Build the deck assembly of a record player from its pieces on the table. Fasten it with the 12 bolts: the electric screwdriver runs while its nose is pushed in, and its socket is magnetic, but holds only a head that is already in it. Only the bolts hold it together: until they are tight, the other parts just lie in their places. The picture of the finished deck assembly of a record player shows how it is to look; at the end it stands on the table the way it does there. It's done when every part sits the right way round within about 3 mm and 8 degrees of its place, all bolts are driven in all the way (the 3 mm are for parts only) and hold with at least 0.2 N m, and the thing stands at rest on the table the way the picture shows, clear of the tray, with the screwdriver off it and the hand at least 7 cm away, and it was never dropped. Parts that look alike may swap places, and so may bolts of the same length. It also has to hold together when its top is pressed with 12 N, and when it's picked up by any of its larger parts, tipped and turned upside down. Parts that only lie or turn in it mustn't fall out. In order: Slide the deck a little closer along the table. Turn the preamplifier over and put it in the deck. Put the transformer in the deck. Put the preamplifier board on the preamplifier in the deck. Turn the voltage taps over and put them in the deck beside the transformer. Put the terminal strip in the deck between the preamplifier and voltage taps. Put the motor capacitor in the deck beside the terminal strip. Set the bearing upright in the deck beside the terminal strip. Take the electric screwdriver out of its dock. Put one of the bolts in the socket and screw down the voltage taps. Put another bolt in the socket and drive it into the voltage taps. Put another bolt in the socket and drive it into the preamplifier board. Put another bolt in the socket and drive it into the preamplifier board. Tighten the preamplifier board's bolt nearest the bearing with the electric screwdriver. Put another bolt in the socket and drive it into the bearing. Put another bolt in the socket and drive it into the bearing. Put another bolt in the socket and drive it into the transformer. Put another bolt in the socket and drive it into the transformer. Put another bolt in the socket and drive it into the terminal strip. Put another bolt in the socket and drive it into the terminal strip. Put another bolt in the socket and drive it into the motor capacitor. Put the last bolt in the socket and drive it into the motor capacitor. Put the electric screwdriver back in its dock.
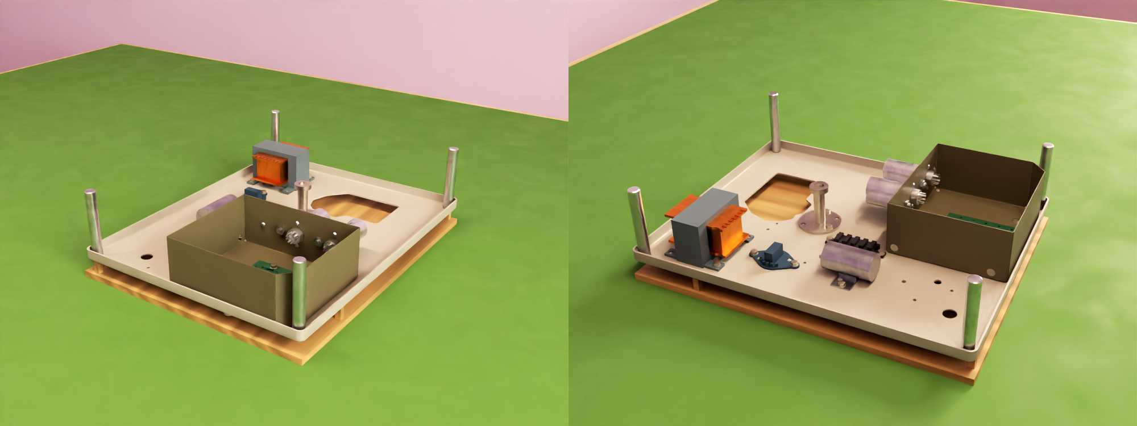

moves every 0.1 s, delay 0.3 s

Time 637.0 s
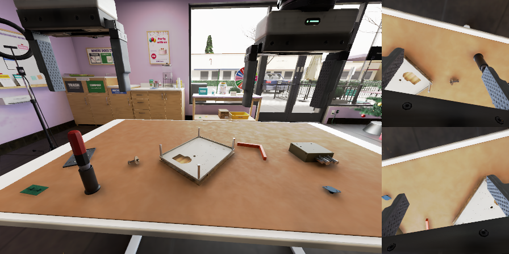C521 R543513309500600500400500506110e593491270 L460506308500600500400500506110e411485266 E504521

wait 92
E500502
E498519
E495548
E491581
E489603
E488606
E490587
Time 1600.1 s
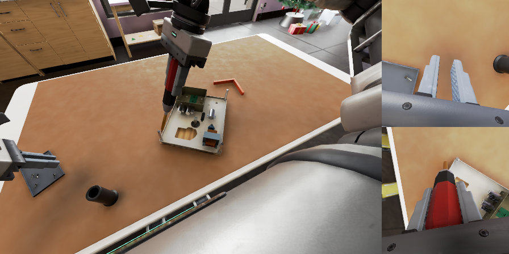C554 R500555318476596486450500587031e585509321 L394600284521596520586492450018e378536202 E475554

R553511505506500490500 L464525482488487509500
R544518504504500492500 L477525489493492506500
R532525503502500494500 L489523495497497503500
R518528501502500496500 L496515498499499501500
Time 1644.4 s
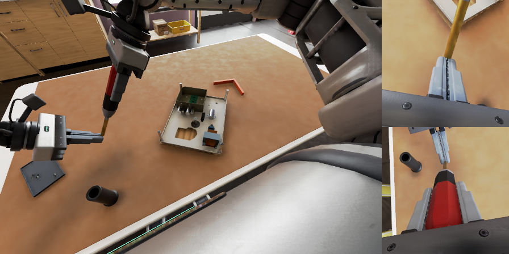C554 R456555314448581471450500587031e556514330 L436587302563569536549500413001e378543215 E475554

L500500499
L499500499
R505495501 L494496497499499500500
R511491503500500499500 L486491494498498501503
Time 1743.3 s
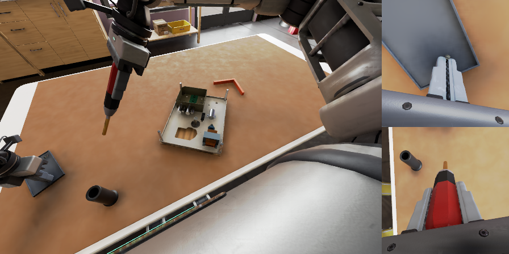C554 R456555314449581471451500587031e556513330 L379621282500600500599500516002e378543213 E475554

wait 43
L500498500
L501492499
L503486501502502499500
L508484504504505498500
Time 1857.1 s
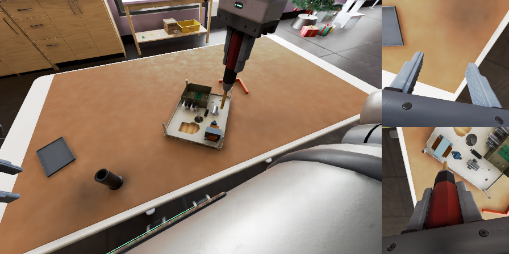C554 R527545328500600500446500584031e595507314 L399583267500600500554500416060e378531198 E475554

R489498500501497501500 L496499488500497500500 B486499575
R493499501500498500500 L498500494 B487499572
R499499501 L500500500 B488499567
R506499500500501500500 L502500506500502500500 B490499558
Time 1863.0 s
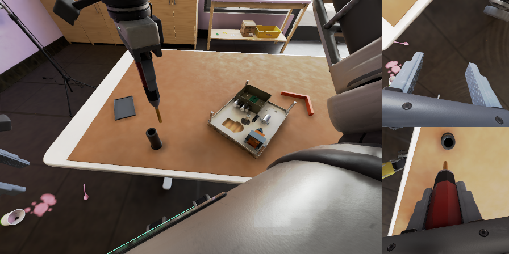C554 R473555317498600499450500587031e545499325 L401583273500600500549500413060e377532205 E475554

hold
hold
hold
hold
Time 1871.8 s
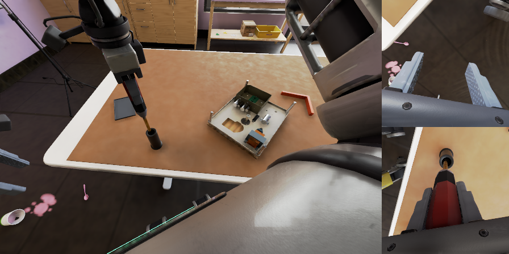C554 R468560316498600499450500587031e541501326 L401583273500600500549500413060e377532205 E475554

R500516499e499504501
R499518499
R499521499
R500525499
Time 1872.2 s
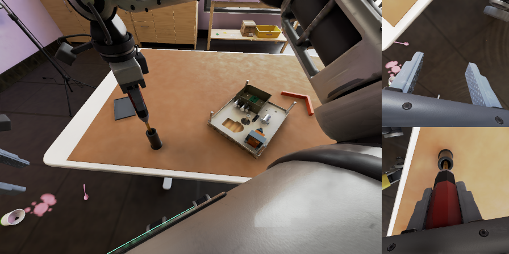C554 R468567316498600499450500587031e540504327 L401583273500600500549500413060e377532205 E475554

R500526499
R500522499
R501516499
R501511499
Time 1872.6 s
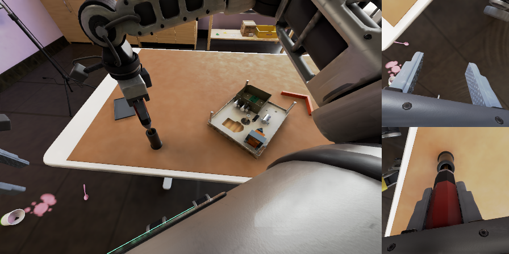C554 R468578316498600499450500587031e538509328 L401583273500600500549500413060e377532205 E475554

R500509500
R499508500
R499509500
hold
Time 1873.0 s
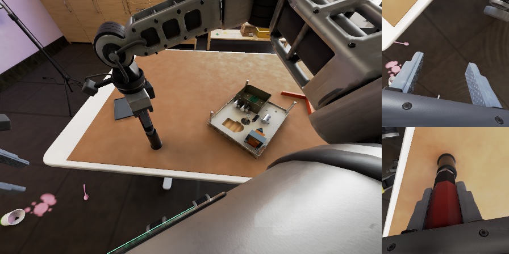C554 R468583316498600499450500587031e538511328 L401583273500600500549500413060e377532205 E475554

hold
hold
hold
hold
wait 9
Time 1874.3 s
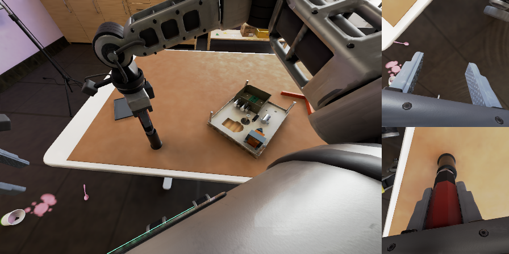C554 R468583316498600499450500587031e537511328 L401583273500600500549500413060e377532205 E475554

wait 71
R500507500
R500505501
R500503501
R500501500
R500498500
R500495500
R500494501
hold
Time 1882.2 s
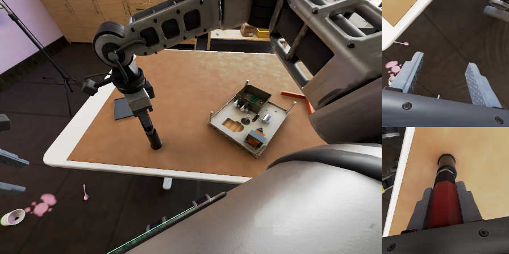C554 R468583316498600499450500587031e538511328 L401582273500600500549500413060e377532205 E475554

hold
hold
hold
hold
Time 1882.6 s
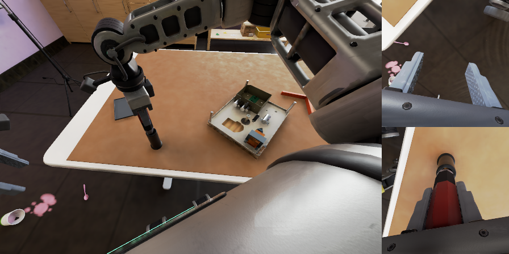C554 R468581316498600499450500587031e538511328 L401583273500600500549500413060e377532205 E475554

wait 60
R500500500500500499500
R500501500500500498500
R500502500
R500502500
R500503500
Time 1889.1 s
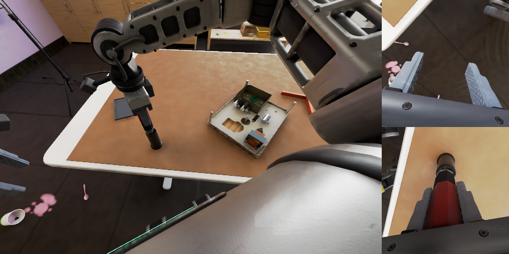C554 R468582316500600499450501587031e537511328 L401583273500600500549500413060e377532205 E475554

R500503500
R500504500
R500503500
R500503500
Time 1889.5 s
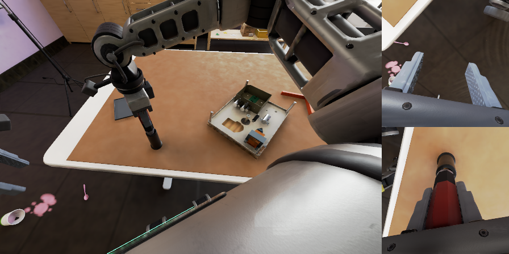C554 R468584316500600499450501587031e537512328 L401583273500600500549500413060e377532205 E475554

R500503500
R500502499500500500500
hold
hold
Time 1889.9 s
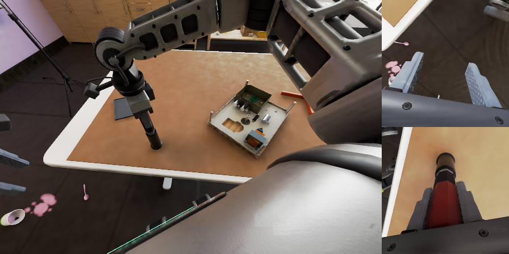C554 R468585316500600499450500587031e537513328 L401583273500600500549500413060e377532205 E475554

hold
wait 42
R500501499499500500515
hold
hold
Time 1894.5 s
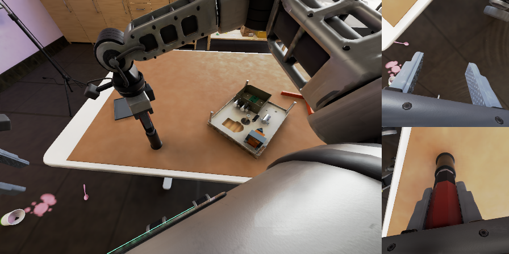C554 R468585316500600500450500587031e537512328 L401583273500600500549500413060e377532205 E475554

hold
R500499501
R500491501
R501481501
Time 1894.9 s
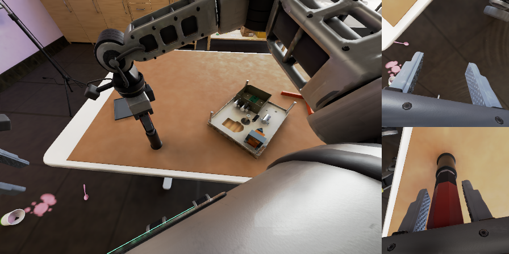C554 R468585316500600499450501587046e537513328 L401583273500600500549500413060e377532205 E475554

R501471501501500500505e504482497
R501464500500500500503
R501461500
R501462500
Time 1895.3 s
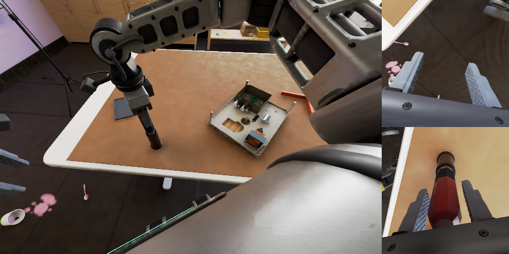C554 R468578316500600500450500587048e538509328 L401583273500600500549500413060e377532205 E475554

R501467500
R501475499
R500486500
R500495500500500500504
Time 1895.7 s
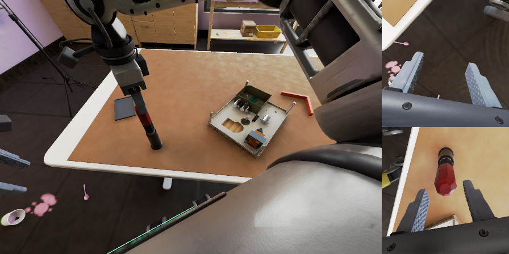C554 R469563316500600499450500587049e540502326 L401583273500600500549500413060e377532205 E475554

hold
R500501500500500500497
hold
hold
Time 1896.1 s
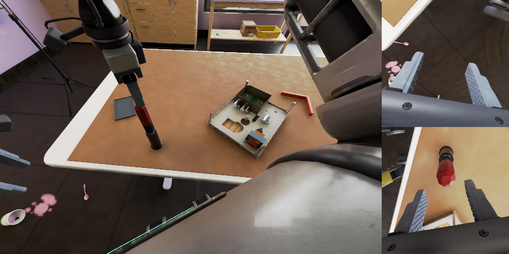C554 R469559316500600499450500587053e540501325 L401583273500600500549500413060e377532205 E475554

hold
hold
hold
hold
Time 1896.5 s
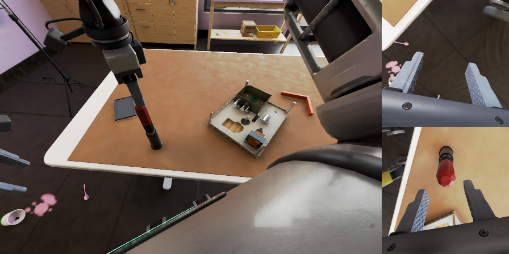C554 R469559316500600499450500587050e540501325 L401583273500600500549500413060e377532205 E475554

hold
hold
hold
hold
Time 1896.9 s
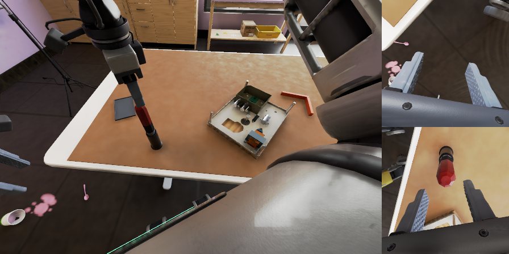C554 R469559316500600499450500587050e540501325 L401583273500600500549500413060e377532205 E475554

hold
hold
hold
hold
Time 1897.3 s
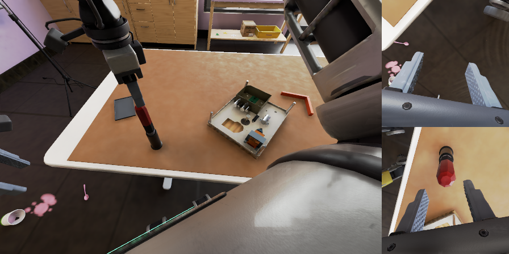C554 R469559316500600499450500587050e540501325 L401583273500600500549500413060e377532205 E475554

done
